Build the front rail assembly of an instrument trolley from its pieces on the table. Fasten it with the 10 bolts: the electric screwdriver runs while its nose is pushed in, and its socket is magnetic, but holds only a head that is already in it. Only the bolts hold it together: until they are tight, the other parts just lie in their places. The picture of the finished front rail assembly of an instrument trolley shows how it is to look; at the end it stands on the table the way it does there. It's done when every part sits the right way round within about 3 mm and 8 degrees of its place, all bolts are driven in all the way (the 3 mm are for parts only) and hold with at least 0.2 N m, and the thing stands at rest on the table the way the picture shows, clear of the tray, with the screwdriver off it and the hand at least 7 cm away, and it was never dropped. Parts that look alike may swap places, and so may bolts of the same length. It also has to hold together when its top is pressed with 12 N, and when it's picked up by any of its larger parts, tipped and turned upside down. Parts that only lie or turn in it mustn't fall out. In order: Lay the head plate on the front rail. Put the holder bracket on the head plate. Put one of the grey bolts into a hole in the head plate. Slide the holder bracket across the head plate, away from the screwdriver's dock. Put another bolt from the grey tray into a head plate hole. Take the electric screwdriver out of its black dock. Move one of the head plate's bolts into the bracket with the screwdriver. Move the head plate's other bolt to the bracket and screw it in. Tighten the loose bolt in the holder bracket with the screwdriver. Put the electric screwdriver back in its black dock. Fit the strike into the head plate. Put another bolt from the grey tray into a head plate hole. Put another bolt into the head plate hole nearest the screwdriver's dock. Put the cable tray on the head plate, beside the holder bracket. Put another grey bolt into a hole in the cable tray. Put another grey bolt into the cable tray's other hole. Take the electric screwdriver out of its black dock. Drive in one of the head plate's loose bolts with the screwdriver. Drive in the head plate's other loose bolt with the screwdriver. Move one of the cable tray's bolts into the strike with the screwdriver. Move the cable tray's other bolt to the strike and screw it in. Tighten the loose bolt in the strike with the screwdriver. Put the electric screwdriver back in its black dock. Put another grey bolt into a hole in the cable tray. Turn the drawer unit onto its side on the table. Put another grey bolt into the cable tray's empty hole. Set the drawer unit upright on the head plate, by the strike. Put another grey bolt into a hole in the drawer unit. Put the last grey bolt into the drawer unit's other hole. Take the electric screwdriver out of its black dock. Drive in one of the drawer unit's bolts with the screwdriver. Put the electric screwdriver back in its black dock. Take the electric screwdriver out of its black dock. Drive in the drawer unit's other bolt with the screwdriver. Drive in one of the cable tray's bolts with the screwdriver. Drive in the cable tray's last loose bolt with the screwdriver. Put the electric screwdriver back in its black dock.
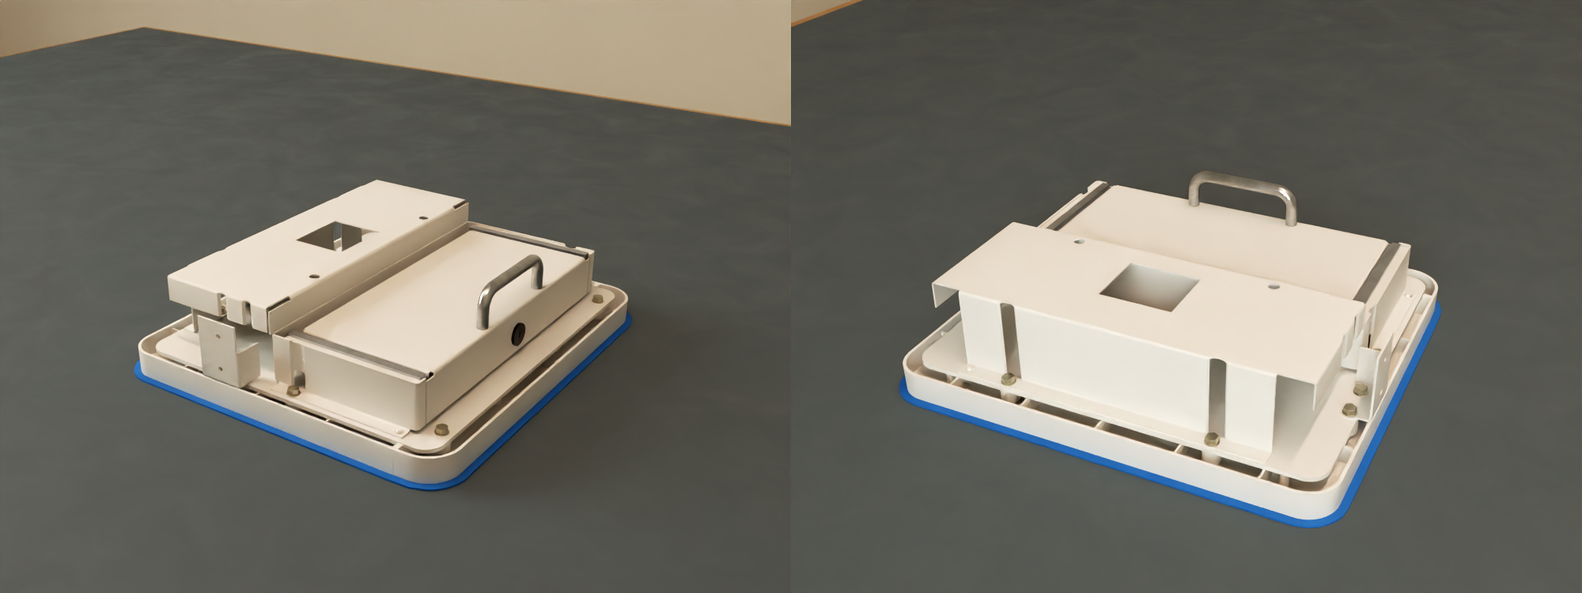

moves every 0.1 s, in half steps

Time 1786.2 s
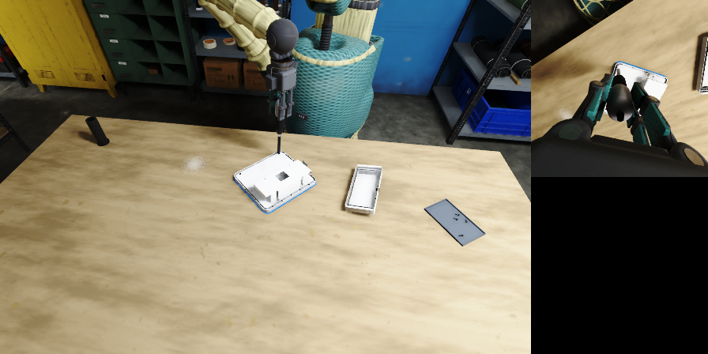C547 R516636446501600498562498421032e443565543

hold
hold
R500500500
hold
hold
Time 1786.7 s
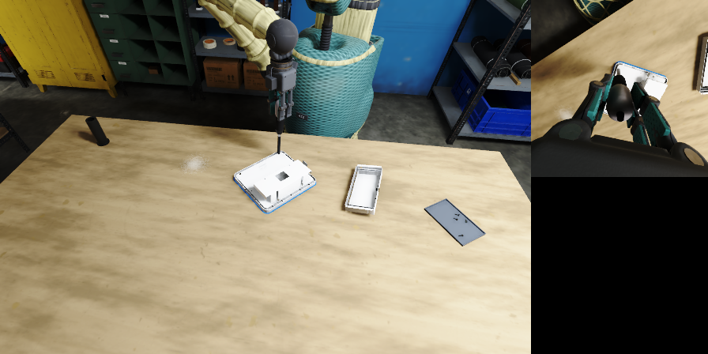C547 R516636446501600498562498421032e443565543

R500500498
hold
hold
hold
hold
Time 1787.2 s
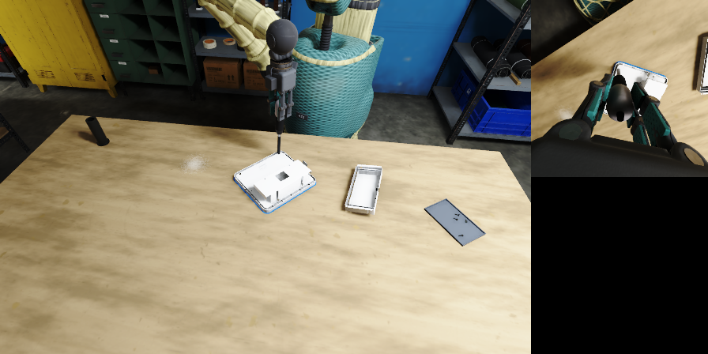C547 R516636446501600498562498421032e443565542

hold
hold
hold
hold
R500502500
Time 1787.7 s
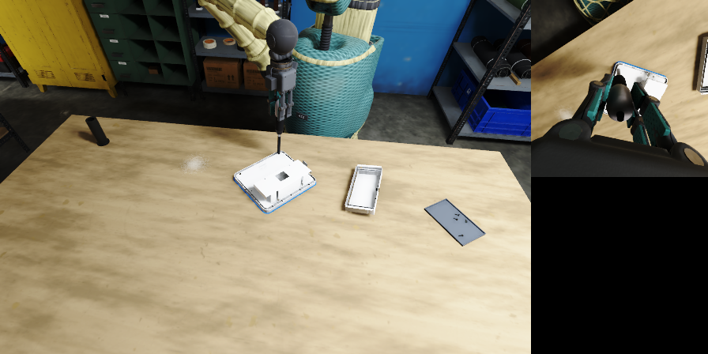C547 R516636446501600498562498421032e443565542

R500506500
R500508500
R500508498
R500508500
hold
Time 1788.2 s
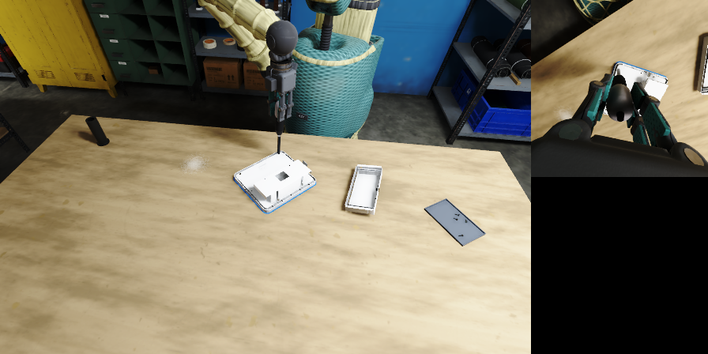C547 R516637446501600498562498421032e443565542

R500506500
R500508498
hold
hold
R502506500
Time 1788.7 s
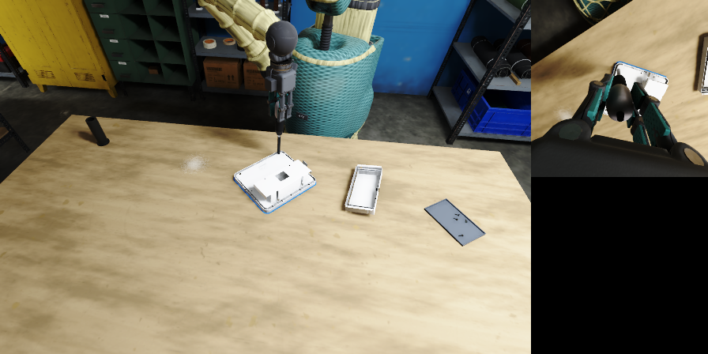C547 R516637446501600499562498421032e443565542

hold
hold
hold
R500508498
hold
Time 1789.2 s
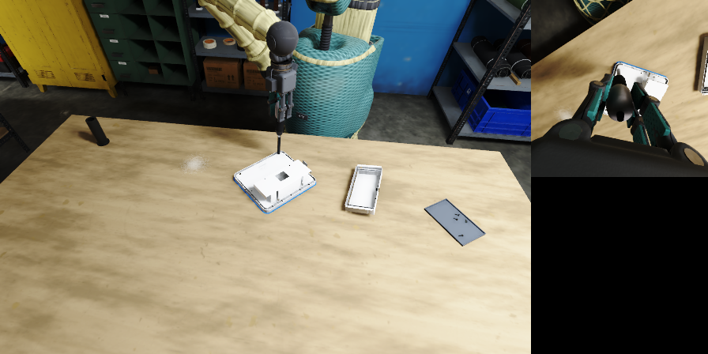C547 R516637446501600499562498421032e443565542

R500508500
hold
R500508500
hold
R500508498
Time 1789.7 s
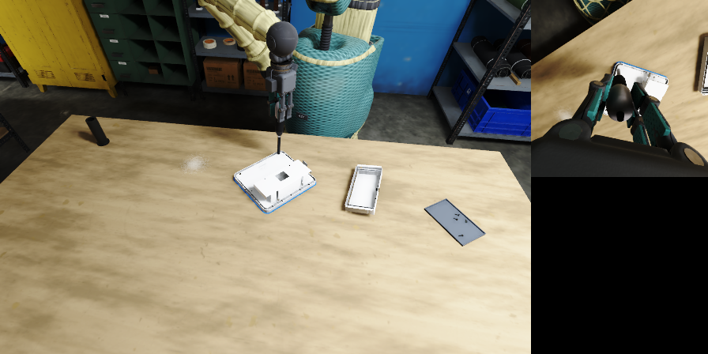C547 R516637446501600498562498421032e443565542

hold
R500508500
R500508500
hold
R500508498
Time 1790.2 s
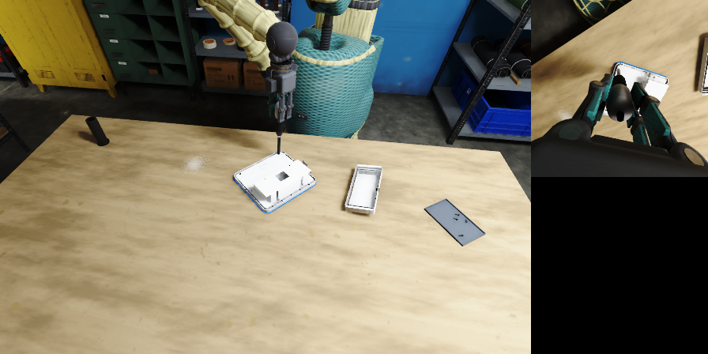C547 R516638446501600498562498421032e443565542

hold
hold
hold
hold
hold
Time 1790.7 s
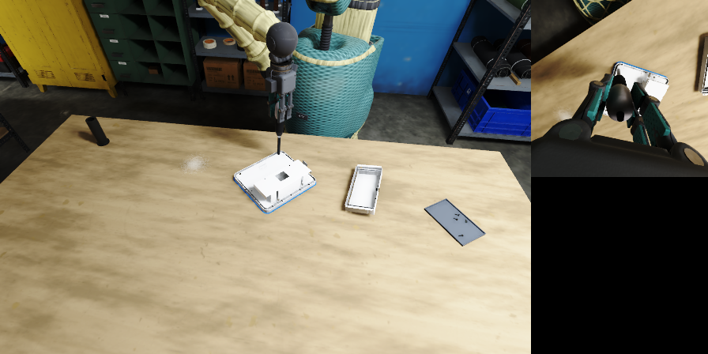C547 R516638446501600499562498421032e443565542

hold
hold
hold
hold
hold
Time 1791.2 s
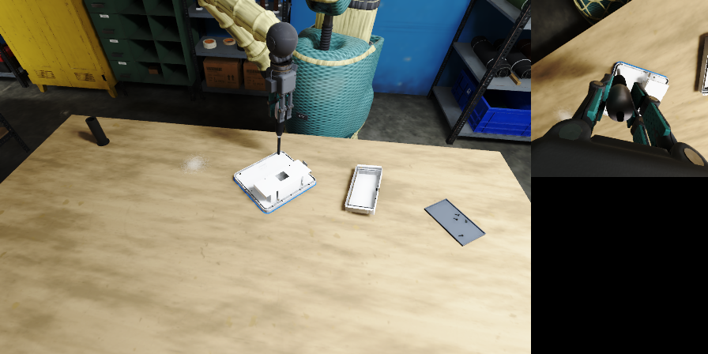C547 R516638446501600499562498421033e443565542

hold
hold
hold
hold
hold
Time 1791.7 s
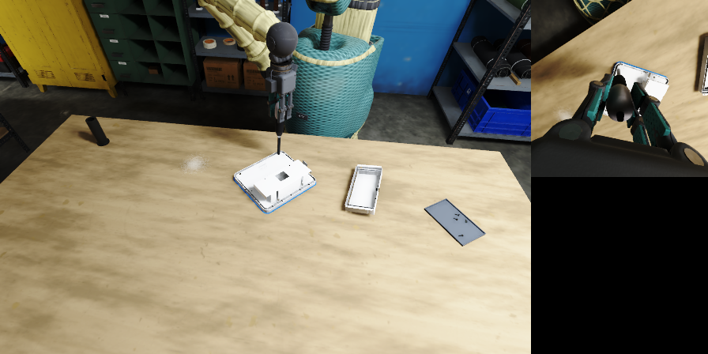C547 R516638446501600499562498421033e443565542

hold
R500494500e496504500
R500472500
R500468502
R500476502
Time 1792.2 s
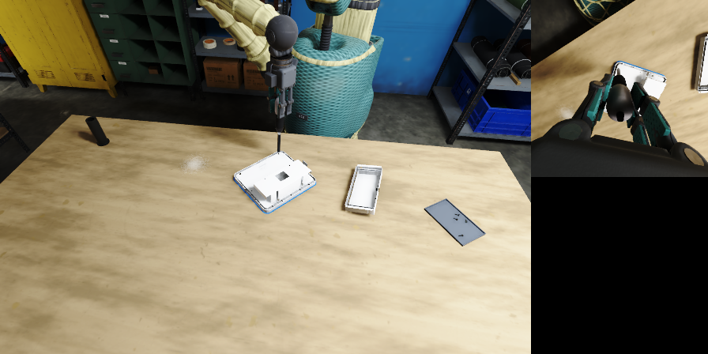C547 R516633447501600498562498421033e443565543

hold
hold
hold
hold
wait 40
R500494500
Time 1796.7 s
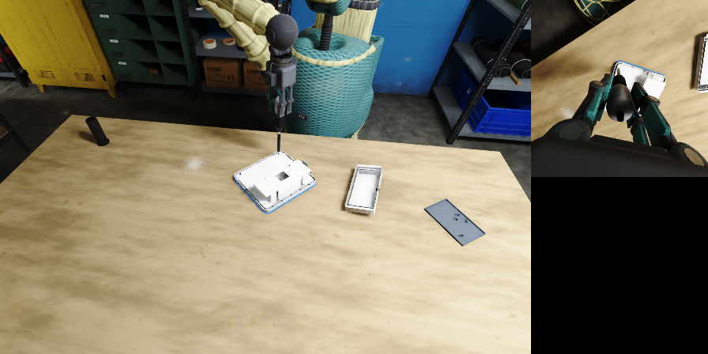C547 R516633446501600498562498421033e443565543

R500482502
R500466500
R506448490
R515442473500500502500
R531448445
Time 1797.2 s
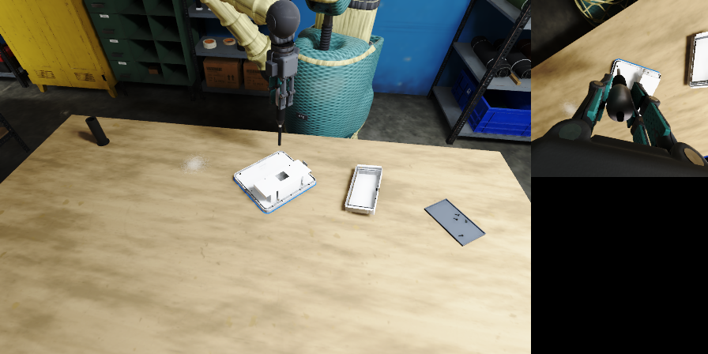C547 R517623444501600498562498421033e447563543

R542464424502500502500e553494430
R548482414
R548496416
R548500418500502500500
R546506420500502502500
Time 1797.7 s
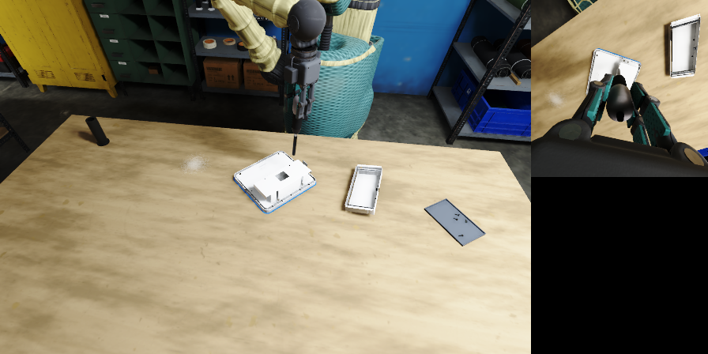C547 R529618422500600500561500421033e463562522

R542520426
R537532436e537522438
R524546451
R513552469
R507542486
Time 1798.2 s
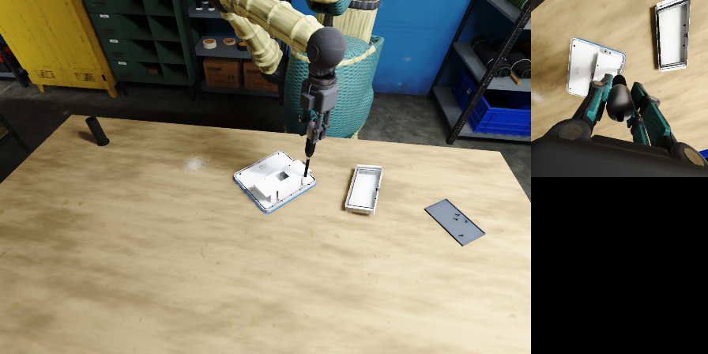C547 R538628406499600500561501421033e472567507

R500524498
R498510500
hold
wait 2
R500498502
hold
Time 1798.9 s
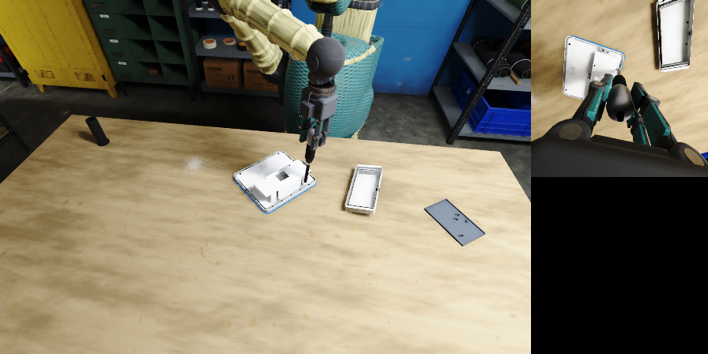C547 R538632406499600500561500421033e472568506

hold
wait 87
R494502496
R486506491
R480512489
R482514489
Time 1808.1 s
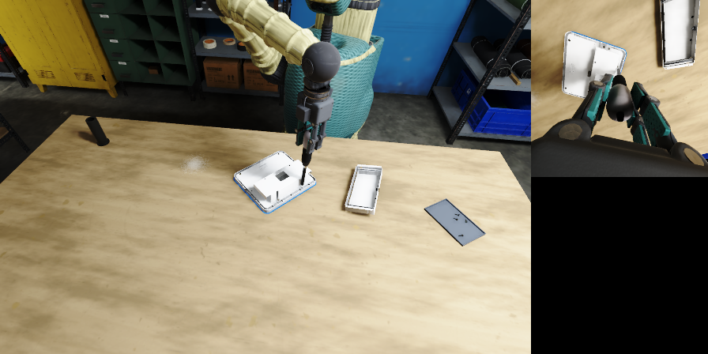C547 R535634404499600500561500421033e471569506

R490514492
R496514496
R500510500
R500504502
hold
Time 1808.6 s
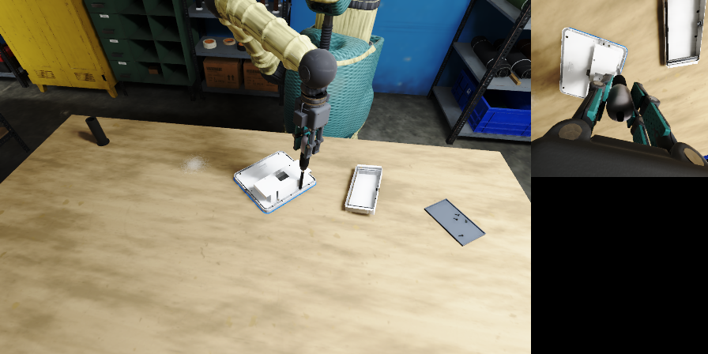C547 R534637403499600500561500421033e470570505

R502500502
hold
hold
hold
hold
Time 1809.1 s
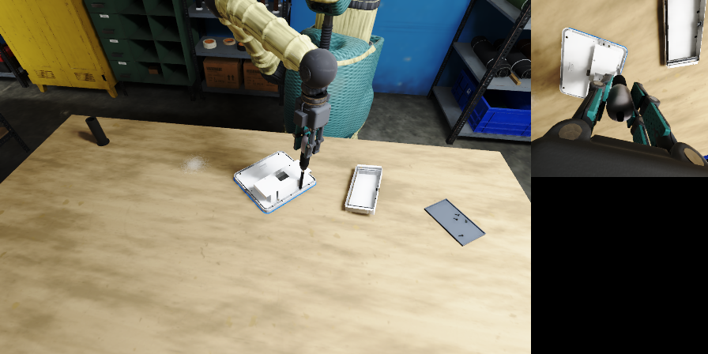C547 R534637403499600500561500421033e470570505

hold
hold
R500498500
R498492500
R498486500
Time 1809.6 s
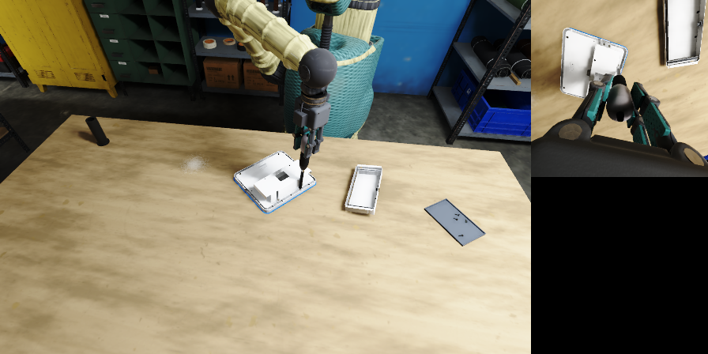C547 R534636403499600500561500421033e470570505

R500482500
R504486502
R506494504
R506498506
R506498506
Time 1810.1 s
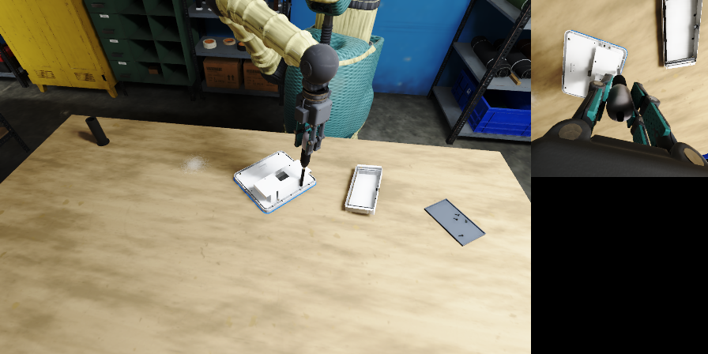C547 R535634404499600500561500421033e470569506

R506498508
R508500508e496500500
R508500508
R506498506
R504498506
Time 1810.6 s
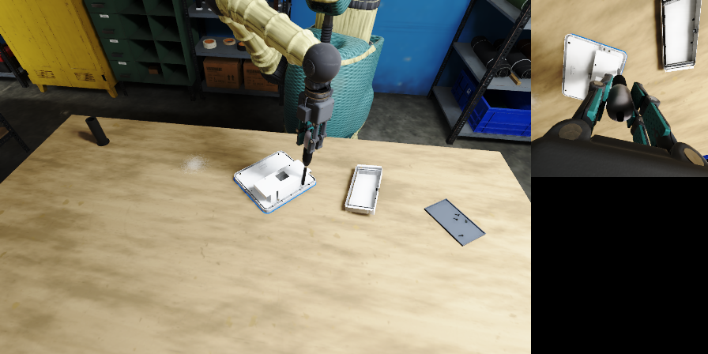C547 R536635406499600500561500421033e470569506

hold
hold
R500496500502502500500
hold
hold
hold
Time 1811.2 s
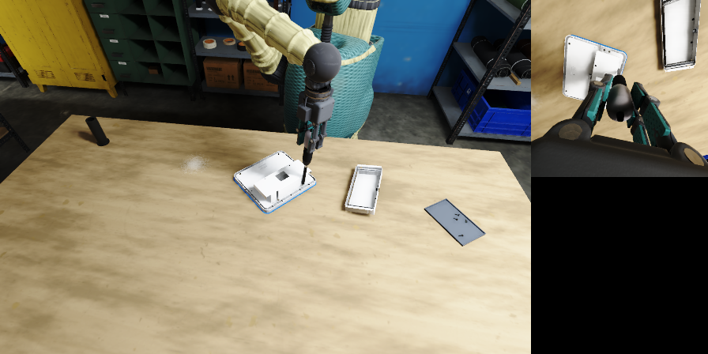C547 R536635406499600500561500420033e470569506

hold
hold
hold
R502500500
hold
R500500500
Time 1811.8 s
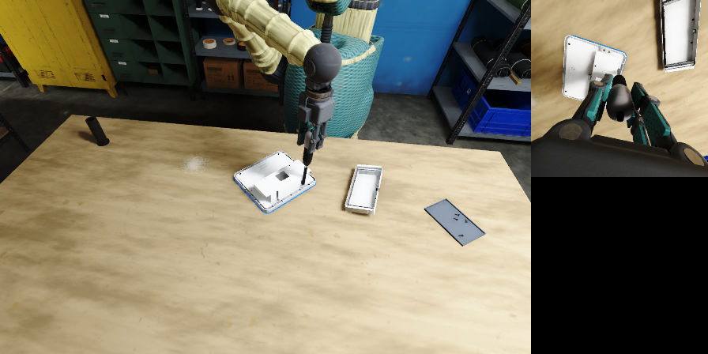C547 R537635406499600500561501420033e470569506

hold
R500500502
R500502500
R502502500
hold
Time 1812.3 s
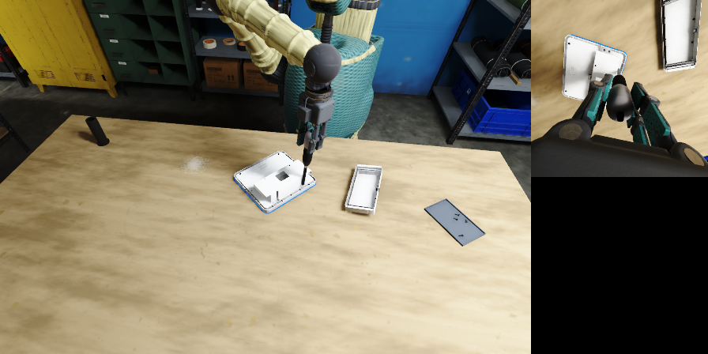C547 R536635406499600500560501420033e470569506

R502502502
hold
hold
hold
hold
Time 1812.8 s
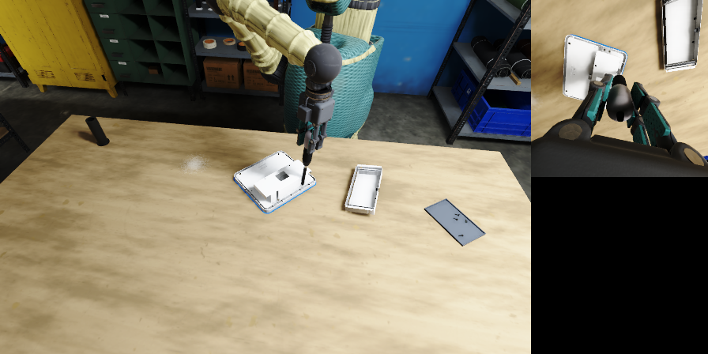C547 R536635407498600500560501420033e471569506

R502500500
hold
R502500498
hold
R500500498
R500500498
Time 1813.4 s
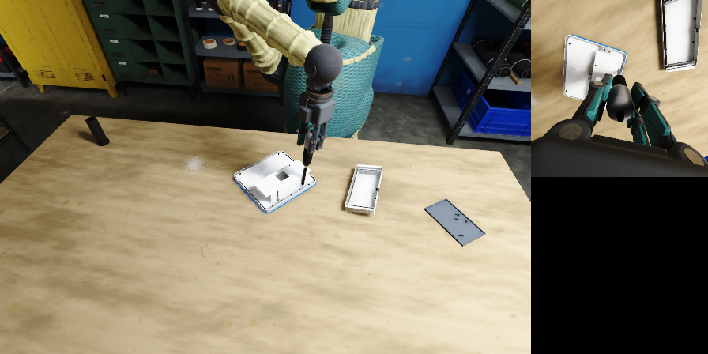C547 R537635406498600500561501420033e471569506

hold
R500498498
R498498498
R498498498
hold
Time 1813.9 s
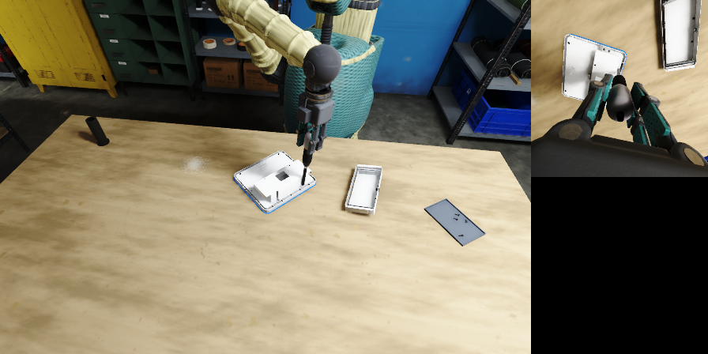C547 R536635406499600500560501420033e471569505

R502496500
hold
hold
hold
hold
